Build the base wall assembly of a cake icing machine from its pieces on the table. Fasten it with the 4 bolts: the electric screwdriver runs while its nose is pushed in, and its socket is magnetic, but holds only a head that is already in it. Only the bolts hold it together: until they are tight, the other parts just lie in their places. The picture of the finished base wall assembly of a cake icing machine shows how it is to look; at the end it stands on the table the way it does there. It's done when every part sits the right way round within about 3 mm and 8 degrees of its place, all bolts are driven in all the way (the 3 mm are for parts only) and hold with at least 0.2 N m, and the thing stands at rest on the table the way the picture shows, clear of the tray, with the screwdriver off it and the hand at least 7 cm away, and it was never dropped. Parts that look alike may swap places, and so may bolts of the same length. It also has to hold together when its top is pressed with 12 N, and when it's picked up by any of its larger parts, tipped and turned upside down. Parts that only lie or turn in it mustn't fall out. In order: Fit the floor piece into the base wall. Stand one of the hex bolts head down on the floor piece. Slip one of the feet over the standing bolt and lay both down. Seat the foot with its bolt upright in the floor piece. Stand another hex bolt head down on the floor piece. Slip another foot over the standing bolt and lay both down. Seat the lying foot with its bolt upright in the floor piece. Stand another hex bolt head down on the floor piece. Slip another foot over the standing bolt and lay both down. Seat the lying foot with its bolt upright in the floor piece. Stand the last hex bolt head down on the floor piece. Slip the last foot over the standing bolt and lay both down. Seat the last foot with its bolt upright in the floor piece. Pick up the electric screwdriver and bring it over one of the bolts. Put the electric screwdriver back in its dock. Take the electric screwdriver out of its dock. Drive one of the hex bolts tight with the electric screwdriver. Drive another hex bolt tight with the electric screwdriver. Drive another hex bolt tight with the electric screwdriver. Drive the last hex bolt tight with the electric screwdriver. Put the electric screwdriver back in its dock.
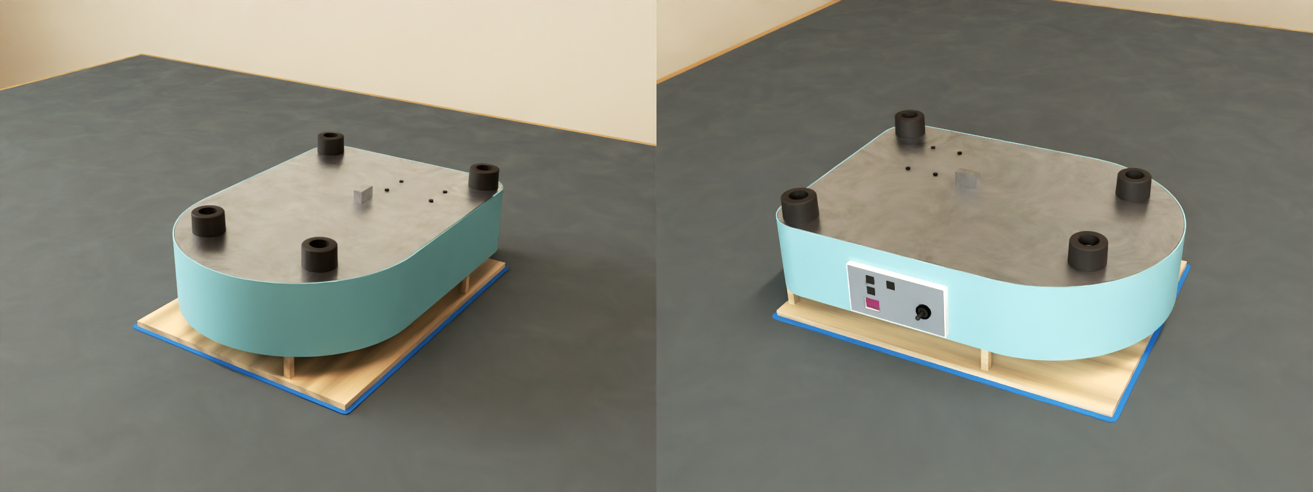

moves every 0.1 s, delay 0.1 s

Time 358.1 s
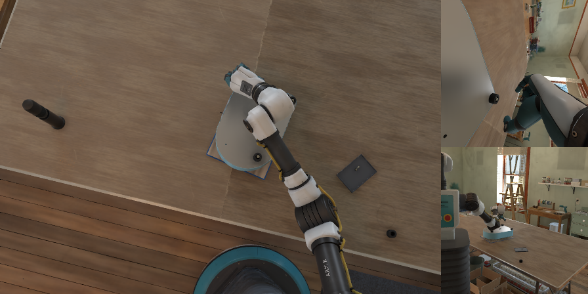C579 R520774358516572567403500523036t515510617i516579612m506544574r490540566l479539559e564752248

Rt501513492i501491498
Rt501510497i502488500
Rt501511499i501488500
Ri501495500 B500500498
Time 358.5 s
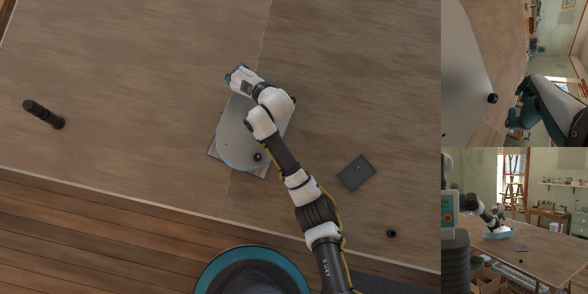C579 R520774358516572567403500523018t517522607i517569608m506544574r490540566l479539559e565752249

Ri500496500 B500503490
Rt500503500i500499499 B499507477
Rt500499499i501493498m500500499r500500499l500500499 B498511463
Rt500506496i502489494m500500497r500500497l500500497 B498514450
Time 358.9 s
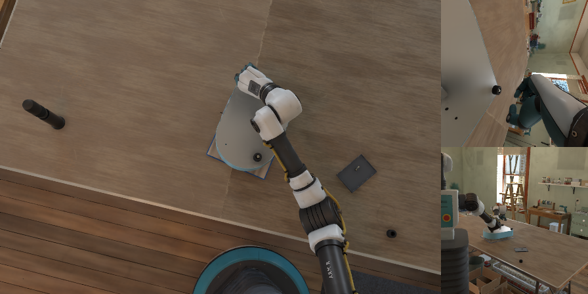C579 R529774357519572566404500527007t517531606i518562608m506544574r490540566l479539559e567752247

Rt501511494i503486493m500500497l501500497 B498517440
Rt501510496i501492496m500500497r500500497 B498519433
Rt500498503i498509505m500500502r500500502l500500502 B498520428
Ri498511505m500500504r500500502l500500502 B498520426
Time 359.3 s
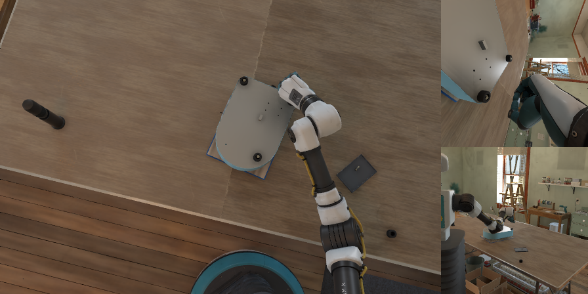C579 R563773348531572562410500544000t518538602i520551603m506544570r490540563l479539556e580752234

Ri498509504m500500503 B498520428
Rm500500502r500500502l500500501 B498519433
Rl500500501 B498517441
Rr500500501 B498513452
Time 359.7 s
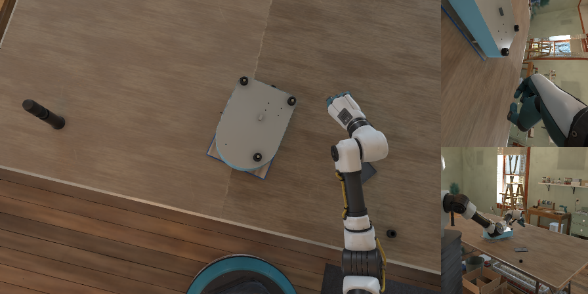C579 R599773332543572554422500562003t518533606i518561608m507543574r490540566l479539559e592752216

B499510465
B499506479
hold
hold
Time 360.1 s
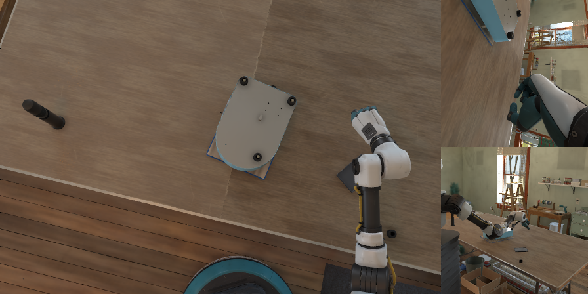C579 R614774322548572550428500569003t518533606i518561608m507543575r490540566l479539559e596752206

hold
hold
hold
hold
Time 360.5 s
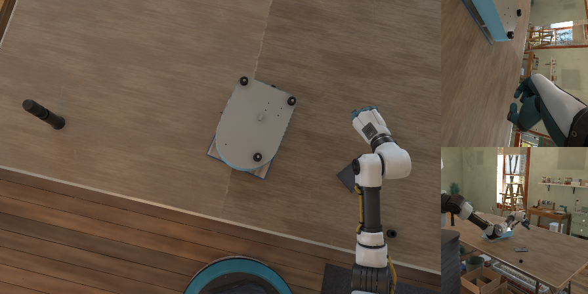C579 R614774323548572550428500569003t518533606i518561608m507543575r490540566l479539559e596752206

hold
hold
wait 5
R500500496499501502500
R501504493497503505500
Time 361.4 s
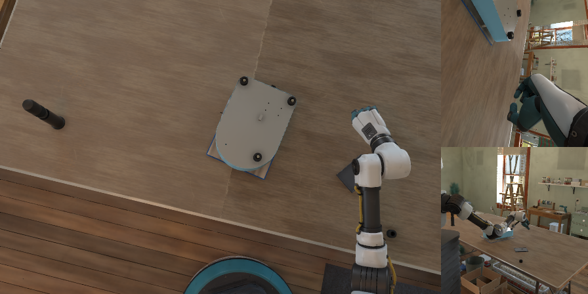C579 R613774323548572550428500569003t518533606i518561608m507543575r490540566l479539559e596752206

R502508487495505509500
R503512483493507513500
R505515480492508515500
R506517481491509516500
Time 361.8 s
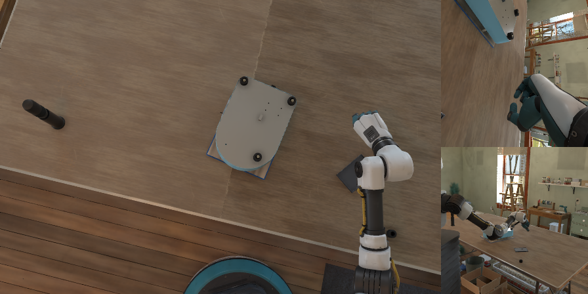C579 R614777319543579544431497573003t518533606i518561608m507543575r490540566l479539559e599752204

R505518480491509516500
R505517480491509516500
R504517479491509516500
R505517480491509516500
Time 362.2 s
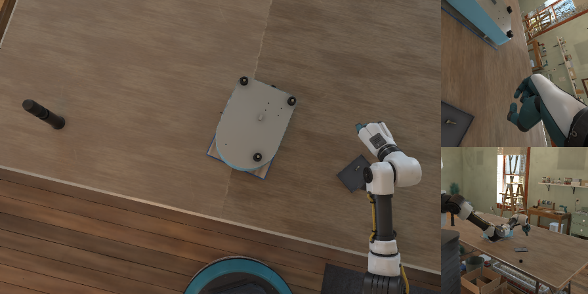C579 R616785311529591529442493581003t518533606i518561608m507543575r490540566l479539559e605752200

R505518480492508516500
R506519479492509517500
R505518480491509517500
R505517480491509516500
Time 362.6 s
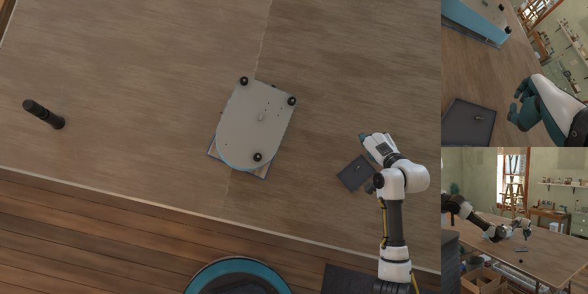C579 R617794302508599514456491589003t518533606i518561608m507543575r490540566l479539559e610751196

R505517481491508515500
R506518481492508515500
R504518485494506512500
R502517490497503506500
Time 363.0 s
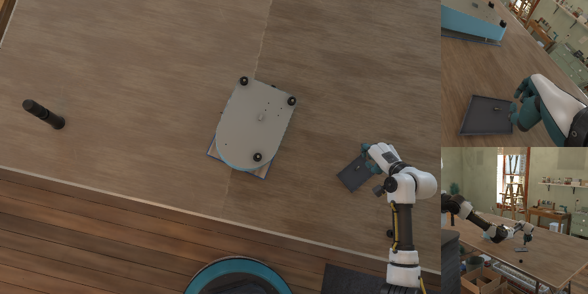C579 R619802294487599502469494595003t518533606i518561608m507543575r490540566l479539559e614749193

R499512495499501502500
hold
R499499499
hold
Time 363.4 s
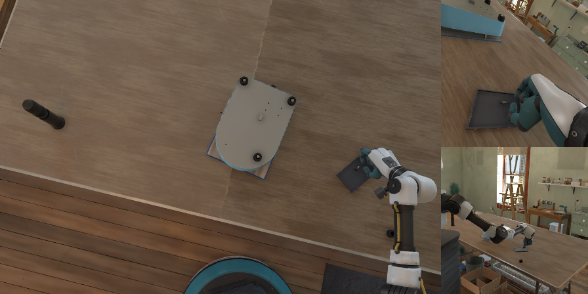C579 R619808292481598500472495596003t518533606i518561608m507543575r490540566l479539559e614750193

hold
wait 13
R498499498
R497500497
R495502497
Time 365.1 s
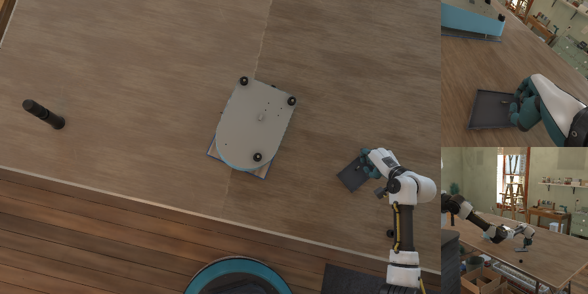C579 R619808292481598500472495596003t518533606i518561608m507543575r490540566l479539559e614750193

R495502497
R495502497
R496501496
R496502497
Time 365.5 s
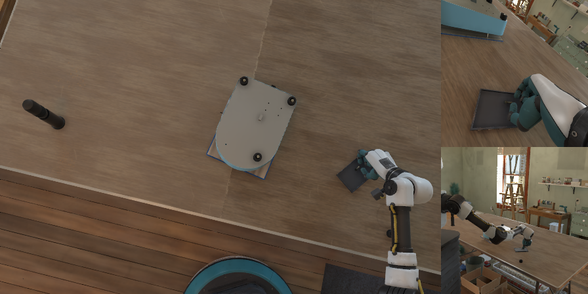C579 R617810291481598500472495596003t518533606i518561608m507543575r490540566l479539559e613751192

R497503497
R497503498
R499502498
R499502499
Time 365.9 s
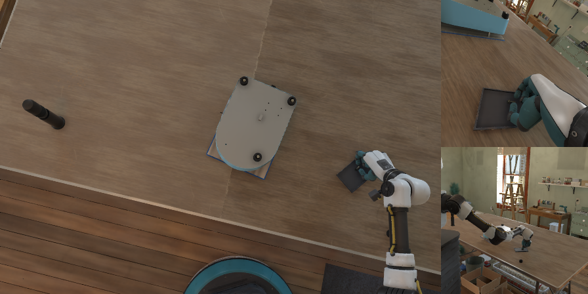C579 R616812290481598500472495596003t518533606i518561608m507543575r490540566l479539559e613752191

R500501499
R499501499
R499500498
R499501498
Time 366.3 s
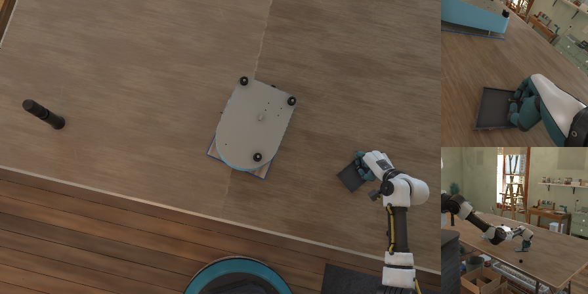C579 R616813291481598500472495596003t518533606i518561608m507543575r490540566l479539559e612753192

R499498498
Rt500499501
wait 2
Rt500499501
hold
R500498499
R500499499
R500501499
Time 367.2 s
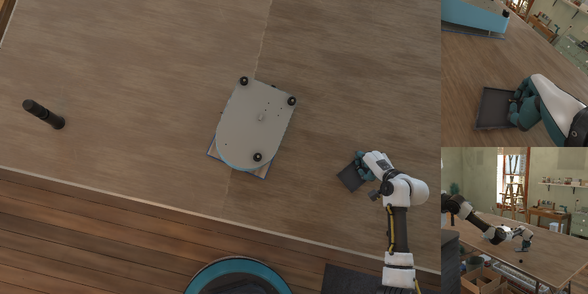C579 R616813290481598500472495596004t518533606i518561608m507543575r490540566l479539559e612753192

Rt499499501
R499501499
Rt499498501
Rt499500500i500499500
Rt500503499i501497499m500500498r500500498l500500499
Rt500506498i501495498m500500497r500500497l500500497
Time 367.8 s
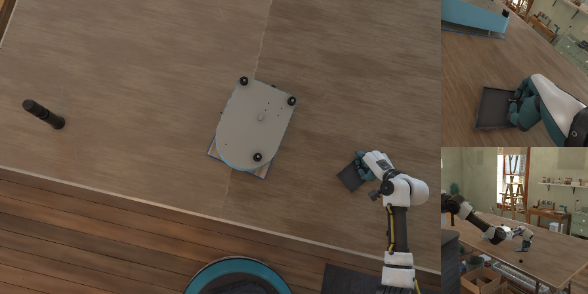C579 R617813291481598500472495596004t518533606i518561608m507543575r490540566l479539559e612753192

Rm500500497r500500497l501500497
Rm500500497r500500497
Rt500500501i500499500m500500497r500500497l501501498
Rt500501500i500498500m500500497r500500497l500500498
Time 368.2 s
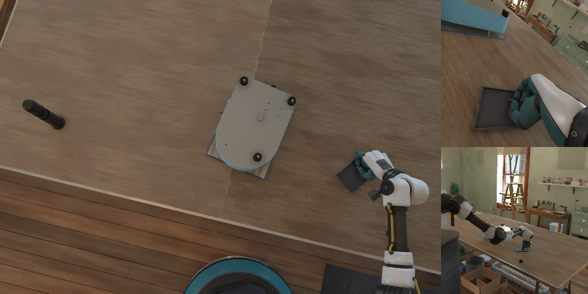C579 R617813291481598500472495596000t518538604i519557606m507543571r490540563l479539557e612753192

Rt500501500i500497500m500500497r500500497l500500498
Rt500502499m500500497r500500497l500500498
Rt500502499i501497499m500500497r500501497l500501498
Rt500503499i501497499m500500497l500501498
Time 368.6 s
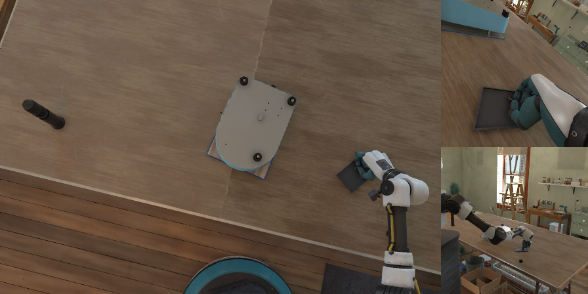C579 R617813291481598500472495596000t518539604i519555606m507544567r490540559l479540554e612753192

Rm500500497
Rm500501498r500501499l500501499
Ri500497500l500501499
Rm500501499
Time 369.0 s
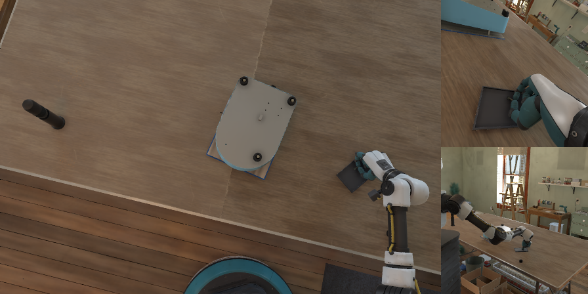C579 R617813291481598500472495596000t518539605i520555606m507544564r490541557l479541552e612753192

Rt500504499r499501499
hold
Rt501506497i501495497m500500501
R499497498t502511494i502490494r500501501l500500501
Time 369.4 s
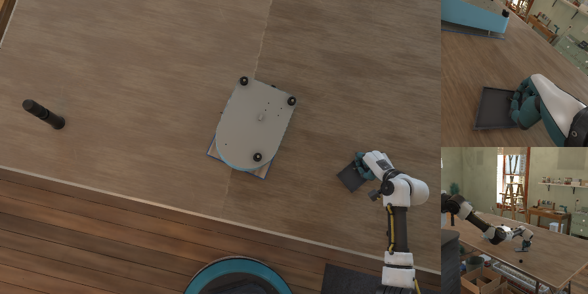C579 R617813291481598500472495596000t518540605i519554607m507545563r490542556l478542551e612753192

R499494498t502515490i502487491r500501500
R499488499i503486491l501500500
R499484499t502516490m500500499l500500499
R499484498
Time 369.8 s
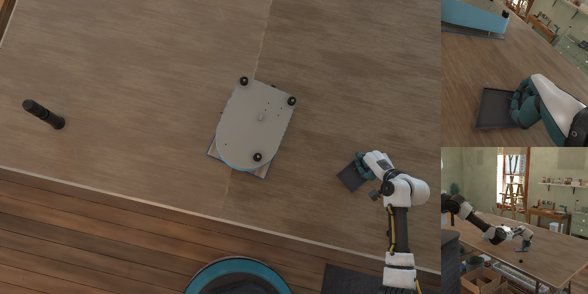C579 R617812291481598500472495596000t518540605i519554607m507545564r490543557l478542552e613752192

R499488498i503485490
R499492498t502513492i503487492r500500499
hold
R499499499
